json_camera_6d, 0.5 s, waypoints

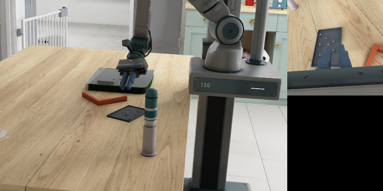R -67 -37 1802, -24 77 -59, -91 3 41, 16. Base. Camera 581, 4 -96 -29
{"arm": {"position": [-0.067, -0.037, 1.802], "rotation": [-0.333, -0.637, -0.696, -0.911, 0.025, 0.412], "gripper": 0.016}, "base": [0.000, 0.000, 0.000]}

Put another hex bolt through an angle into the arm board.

{"arm": {"position": [-0.028, 0.036, 1.743], "rotation": [-0.056, -0.697, -0.715, -0.982, -0.090, 0.165], "gripper": 0.016}, "base": [0.000, 0.000, 0.000]}
